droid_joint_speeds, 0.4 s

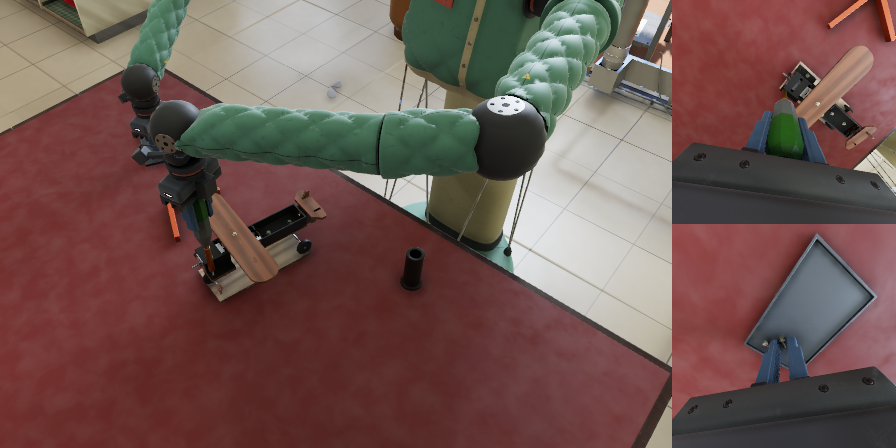R joints 53 75 -75 104 -104 72 99, 652 -558 22, 0 1 -100, -94 -35 0, 12. L joints 94 15 -99 80 -86 83 -13, 858 -91 253, 1 1 -100, -98 -21 -1, 33. Torso joints 707. Camera 1254 583 1057, -51 -44 -74, -65 76 0

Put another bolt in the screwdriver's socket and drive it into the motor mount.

[0.00, 0.00, 0.00, 0.00, -0.01, 0.00, 0.00, 0.86, -0.01, 0.00, 0.00, 0.00, -0.01, -0.01, 0.00, 0.82, 0.000]
